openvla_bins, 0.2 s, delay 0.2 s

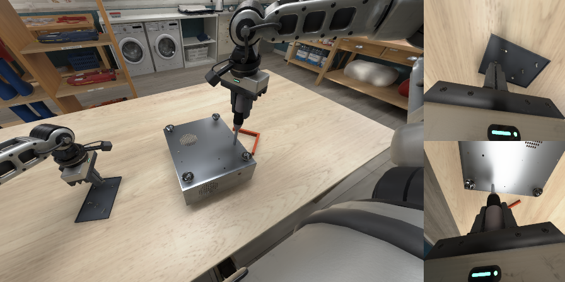R 85 -88 445, 9 63 77, -69 -52 50, 31. L -390 138 521, 0 71 71, 29 68 -67, 2. Base. Head -27 45. Camera 501, 0 -71 -71

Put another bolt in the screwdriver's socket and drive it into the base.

128 128 128 128 128 128 2 128 128 128 128 128 128 0 128 128 128 128 128
